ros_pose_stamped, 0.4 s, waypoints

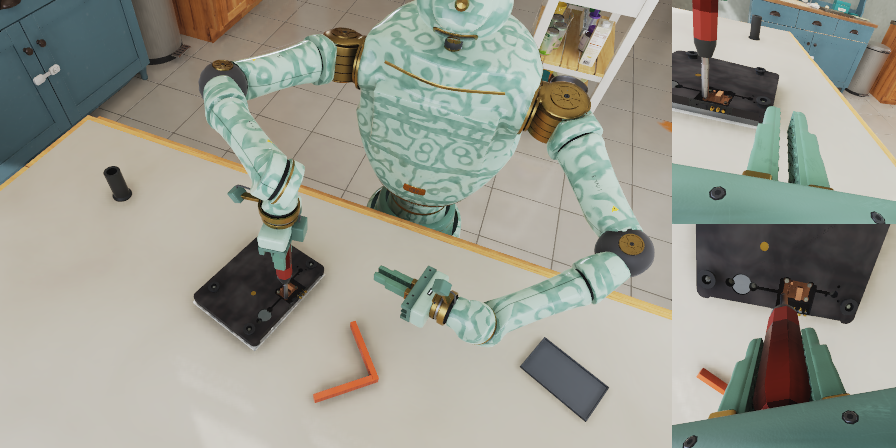R 577 -163 944, 0 0 -100, -98 -18 0, 30. L 496 18 878, -20 -97 -11, -98 21 0, 9. Base. Camera 1017 98 1671, -59 -21 -78, -39 92 4
right_pose: {position: {x: 0.5768, y: -0.1628, z: 0.9438}, orientation: {x: 0.768, y: -0.641, z: 0.001, w: 0.002}}
right_gripper: {position: 0.0296}
left_pose: {position: {x: 0.4961, y: 0.0180, z: 0.8784}, orientation: {x: 0.470, y: -0.580, z: 0.419, w: 0.516}}
left_gripper: {position: 0.0086}
base: {forward: 0.0000, left: 0.0000, turn_left: 0.000}

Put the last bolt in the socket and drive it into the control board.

right_pose: {position: {x: 0.5765, y: -0.1628, z: 0.9386}, orientation: {x: 0.764, y: -0.645, z: -0.001, w: 0.001}}
right_gripper: {position: 0.0196}
left_pose: {position: {x: 0.4965, y: 0.0179, z: 0.8780}, orientation: {x: 0.470, y: -0.578, z: 0.420, w: 0.519}}
left_gripper: {position: 0.0093}
base: {forward: 0.0000, left: 0.0004, turn_left: 0.000}
